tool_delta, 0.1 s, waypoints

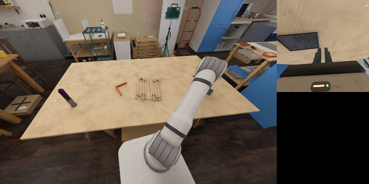R 594 608 701, 32 85 41, -70 -8 71, 11. Base. Head -14 48. Camera 675, 0 74 67, 100 0 0

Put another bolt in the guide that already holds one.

R490469530500496485500 B500500500 E504501
